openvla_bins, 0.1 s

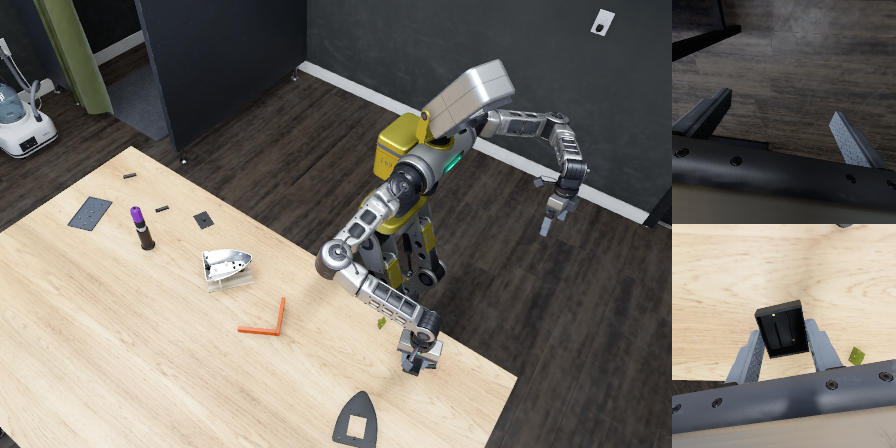R 219 388 1436, -6 64 77, -94 -29 18, 46. L 702 0 1648, -3 78 63, 71 -42 56, 110. Base. Camera 2222, 5 -64 -76

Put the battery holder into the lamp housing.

119 128 127 128 130 131 99 126 133 123 128 130 131 255 110 129 118
